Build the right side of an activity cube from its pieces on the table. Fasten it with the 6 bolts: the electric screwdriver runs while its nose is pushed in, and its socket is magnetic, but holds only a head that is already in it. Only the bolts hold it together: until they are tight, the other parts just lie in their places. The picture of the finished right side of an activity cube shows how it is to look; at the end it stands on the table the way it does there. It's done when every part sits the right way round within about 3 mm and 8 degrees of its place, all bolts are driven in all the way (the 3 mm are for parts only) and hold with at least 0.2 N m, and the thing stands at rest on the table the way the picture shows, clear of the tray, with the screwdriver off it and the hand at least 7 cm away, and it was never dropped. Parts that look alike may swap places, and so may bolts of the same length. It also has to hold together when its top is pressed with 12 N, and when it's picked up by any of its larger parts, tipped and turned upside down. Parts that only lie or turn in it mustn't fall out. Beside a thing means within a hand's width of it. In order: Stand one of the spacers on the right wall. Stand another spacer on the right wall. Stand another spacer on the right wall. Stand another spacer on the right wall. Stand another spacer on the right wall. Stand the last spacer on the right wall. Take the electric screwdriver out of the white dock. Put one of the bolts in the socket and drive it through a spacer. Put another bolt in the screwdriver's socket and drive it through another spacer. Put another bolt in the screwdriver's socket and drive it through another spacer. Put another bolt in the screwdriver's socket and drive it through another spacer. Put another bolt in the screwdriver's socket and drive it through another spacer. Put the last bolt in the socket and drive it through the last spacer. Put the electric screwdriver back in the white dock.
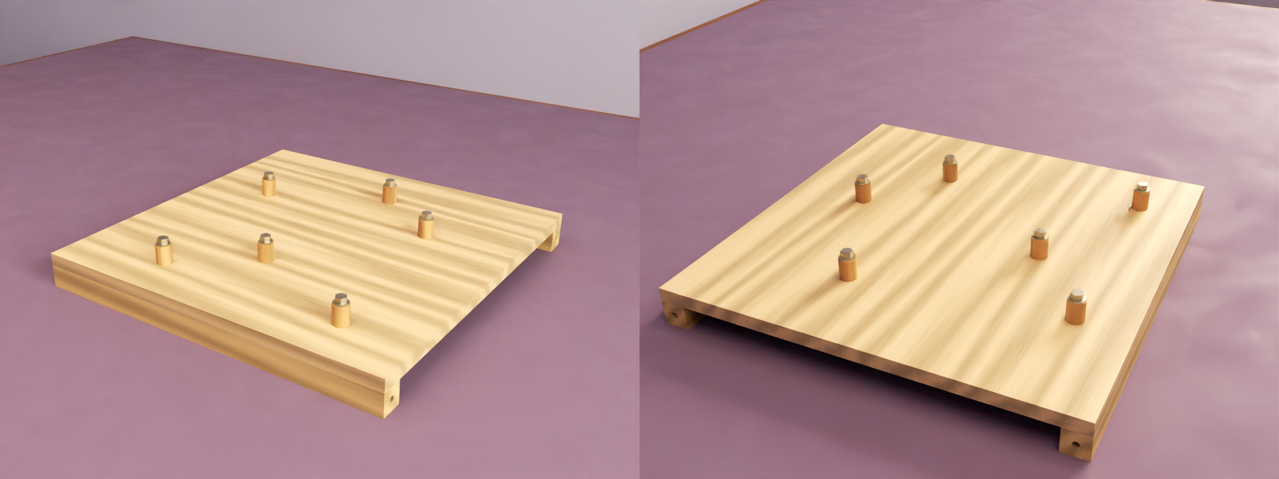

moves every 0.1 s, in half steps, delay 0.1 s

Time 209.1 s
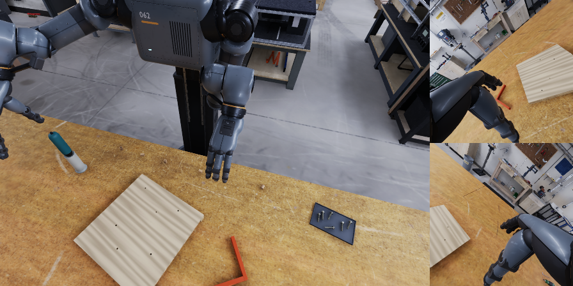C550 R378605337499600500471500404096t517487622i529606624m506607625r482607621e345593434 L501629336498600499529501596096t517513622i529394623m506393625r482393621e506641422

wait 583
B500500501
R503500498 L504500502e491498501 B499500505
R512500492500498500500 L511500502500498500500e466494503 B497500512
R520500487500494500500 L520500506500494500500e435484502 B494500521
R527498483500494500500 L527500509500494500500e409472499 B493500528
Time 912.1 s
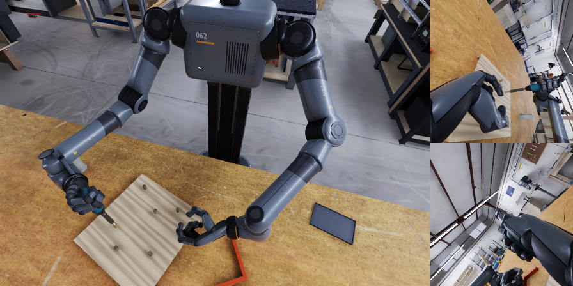C550 R429631312597477502498482402000t569594579i524539579m506535574r488528565e421637414 L475664306418494557553454571010t517472607i526435609m506456574r487460567e584623358

R499506503
R499506503
R501506502
R501506502
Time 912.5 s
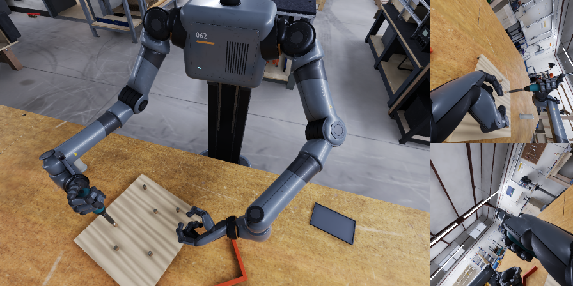C550 R429633313597477502497482402000t569594579i524539579m506535574r488528565e421637414 L475664306418494557553454571010t517472607i526435609m506456574r487460567e584623358

R501504502
R501504502
R501504502
hold
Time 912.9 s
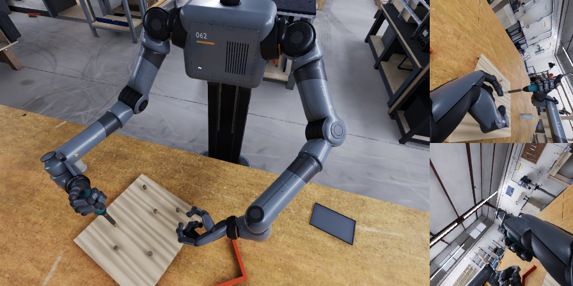C550 R429634313597477502498482402000t569594579i524539579m506535574r488528565e421637414 L475664306418494557553454571010t517472607i526435609m506456574r487460567e584623358

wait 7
R501502502
R500508500
R500512500
R500512500
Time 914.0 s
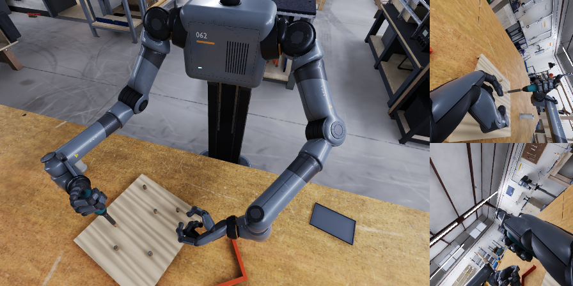C550 R429635313597477502498481402000t569594579i524539579m506535574r488528565e421637413 L475663307418494557553454571010t517472607i526435609m506456574r487460567e584623358

hold
R497508499
R497508499
R499510498
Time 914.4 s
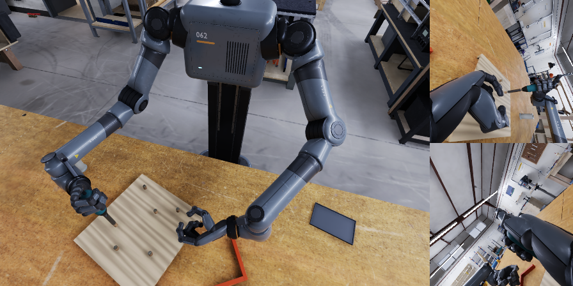C550 R429635313597478502498481402000t569594579i524539579m506535574r488528565e421637413 L475663307418494557553454571010t517472607i526435609m506456574r487460567e584623358

hold
R500508500
R499508503
R498510501
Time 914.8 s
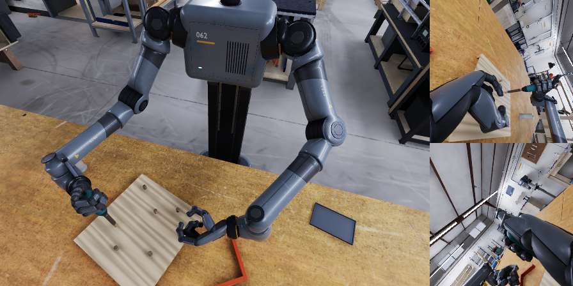C550 R429636313598478502498481402000t569594579i524539579m506535574r488528565e421637413 L475663307418494557553454571010t517472607i526435609m506456574r487460567e584623358

hold
hold
hold
hold
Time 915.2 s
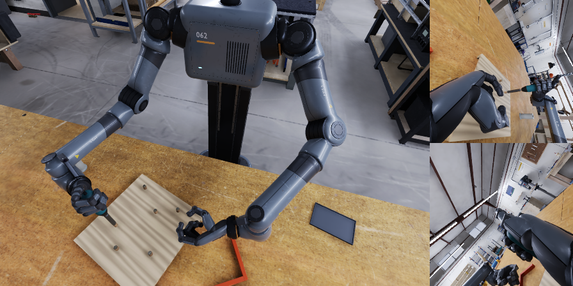C550 R429636313598478502498481402000t569594579i524539579m506535574r488528565e421637413 L475663307418494557553454571010t517472607i526435609m506456574r487460567e584623358

hold
hold
Re532510487
L504500495
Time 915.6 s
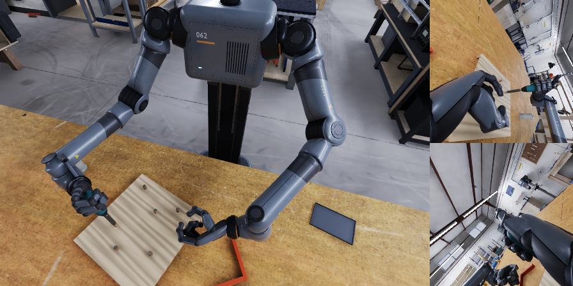C550 R429636313597478502498481402000t569594579i524539579m506535574r488528565e423638412 L475663307418494557553454571010t517472607i526435609m506456574r487460567e584623358

R499510498 L520494483e506490494
L535488470
L550482460
L562478453
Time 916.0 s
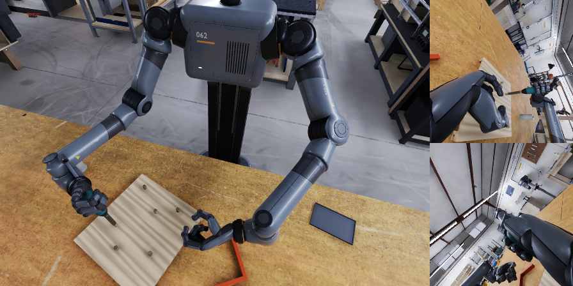C550 R429636313597478502498481402000t569594579i524539579m506535574r488528565e425638411 L482661301418494557553454571010t517472607i526435609m506456574r487460567e586621357

R500508500 L566474448
L568476447
R497510499 L567476449e504476483
L559478455
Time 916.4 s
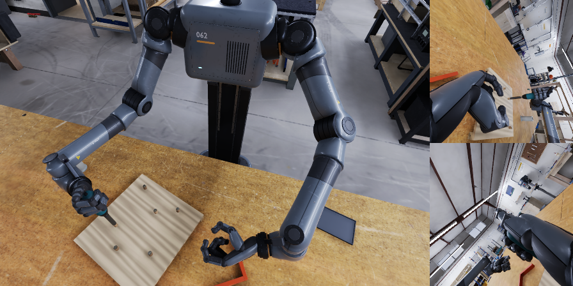C550 R429637313598478502498481402000t569594579i524539579m506535574r488528565e425638411 L497656290418494557553454571010t517472607i526435609m506456574r487460567e588616354

L545484463
L530492476
R498510501 L512496490
hold
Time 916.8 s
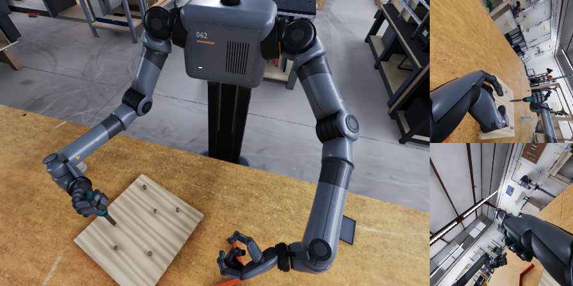C550 R429637313598478502498481402000t569594579i524539579m506535574r488528565e425638411 L504653285418494557553454571010t517472607i526435609m506456574r487460567e587614353

hold
R497508499m500501494r500503494 L499502498
hold
R497510499i500499495
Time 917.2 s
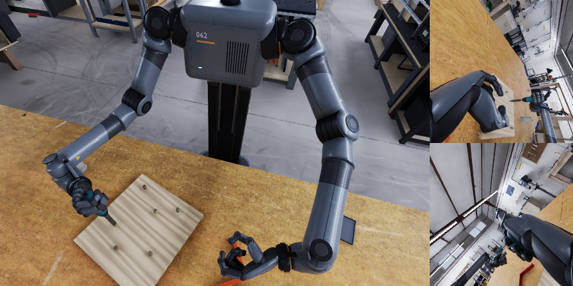C550 R429637313598478502498481402000t569594579i524539579m506535574r488528565e425638411 L504653285418494557553454571010t517472607i526435609m506456574r487460567e587614353

hold
hold
hold
R497506499
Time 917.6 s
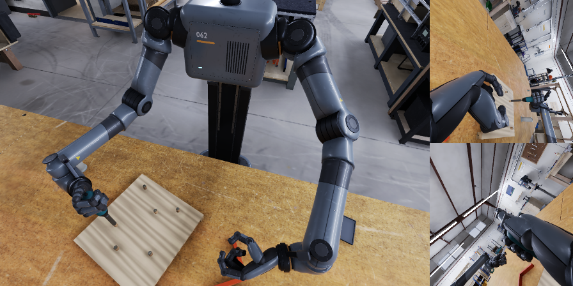C550 R429637313598478502498481402000t569594579i524539579m506535574r488528565e425638411 L504653285418494557553454571010t517472607i526435609m506456574r487460567e587614353

R498500501
R497494499
R497488499 L500500500
R497480499
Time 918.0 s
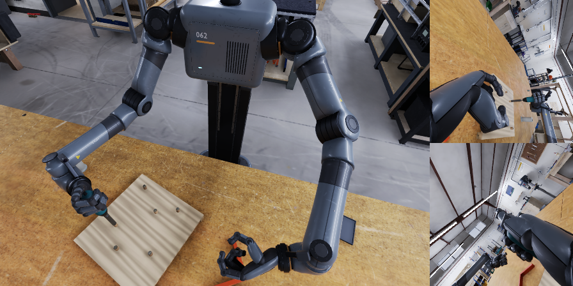C550 R429636313597478502498482402000t569594579i524539579m506535573r488528565e425638412 L504653284418494557553454571010t517472607i526435609m506456574r487460567e587614353

R499470498
R501472502
R502478503
R501486502
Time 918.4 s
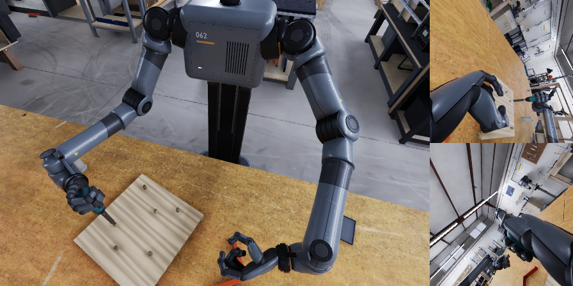C550 R429631313597477502498482402000t569594579i524539579m506534573r488528564e425639413 L504653284418494557553454571010t517472607i526435609m506456574r487460567e587614353

R500494500
hold
hold
hold
R501498502
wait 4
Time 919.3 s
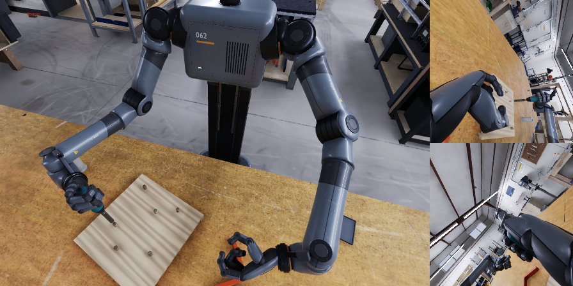C550 R429630313597477502498482402000t569594579i524539579m506534573r488528564e425639413 L504653284418494557553454571010t517472607i526435609m506456574r487460567e587614353

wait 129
R501492502
R499476503
R497460502499502503500
R496446500499510503500
R492444503500520500500
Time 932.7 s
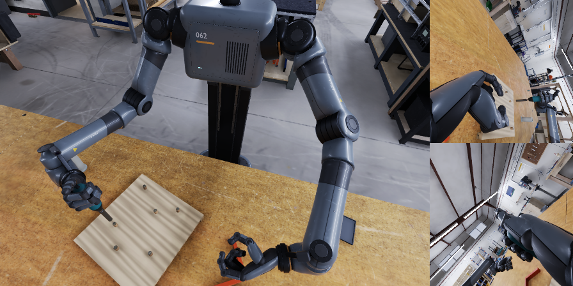C550 R428624313597477500496482402000t569594579i524539579m506534573r488528564e425640415 L504653284418494557553454571010t517472607i526435609m506456574r487460567e587614353

R483452514500528500500
R470462527498534501500
R457472540498536501500
R446478549500536500500e509518573
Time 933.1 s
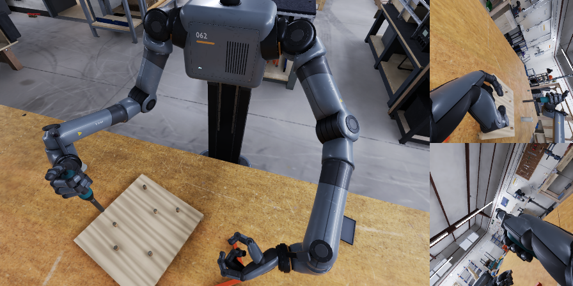C550 R423615316595477479475481405000t569594579i524539579m506534573r488528564e428644427 L504653284418494557553454571010t517472607i526435609m506456574r487460567e587614353

R439482556501534502500
R435484559501532502500
R433486562500528500500
R433488565498526501500
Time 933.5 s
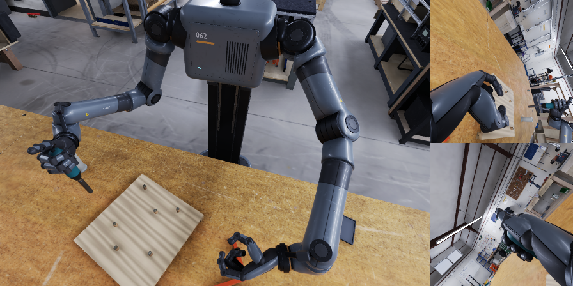C550 R409611327587478456452482414000t569594579i524539579m506534573r488528564e430647442 L504653284418494557553454571010t517472607i526435609m506456574r487460567e587614353

R433494565498524501500
R434498564500520500500
R431500563500518500500
R433500565500518500500
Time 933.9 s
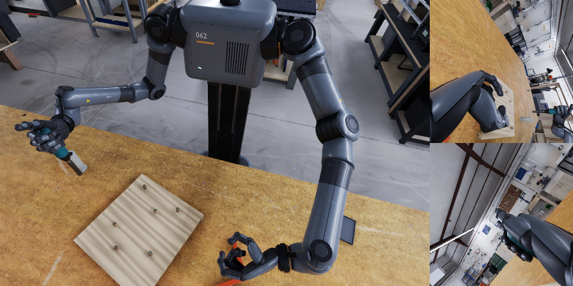C550 R393611340578478441438482424000t569594579i524539579m506534573r488528564e432647451 L504653284418494557553454571010t517472607i526435609m506456574r487460567e587614353

R435504566501516502500
R437508565501516502500
R434512564500516500500
R437514560498512501500m500501494
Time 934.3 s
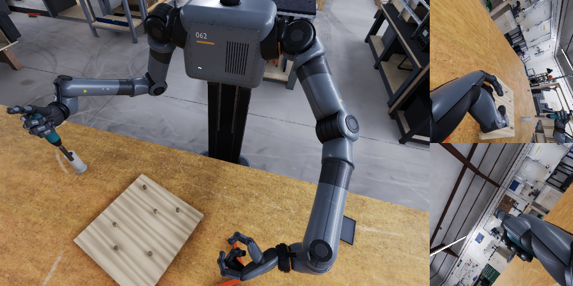C550 R378612354570478432428482433000t569594579i524539578m506534573r488528564e433646456 L504653284418494557553454571010t517472607i526435609m506456574r487460567e587614353

R449516550499508503500
R462518537501504502500
R475520524
R487518513500500500500
